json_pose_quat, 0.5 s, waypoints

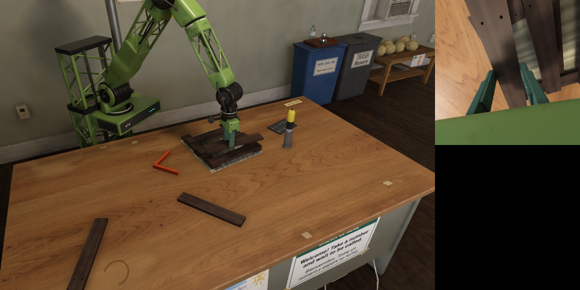R 788 -30 102, 1 0 -100, -79 62 -1, 47. Base. Camera 1326 -1066 876, -42 72 -56, 87 50 -1
{"arm": {"position": [0.788, -0.030, 0.102], "rotation": [0.002, -0.438, 0.899, -0.002], "gripper": 0.047}, "base": [0.000, 0.000, 0.000]}

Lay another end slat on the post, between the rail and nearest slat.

{"arm": {"position": [0.751, -0.008, 0.070], "rotation": [-0.001, -0.515, 0.857, -0.001], "gripper": 0.037}}
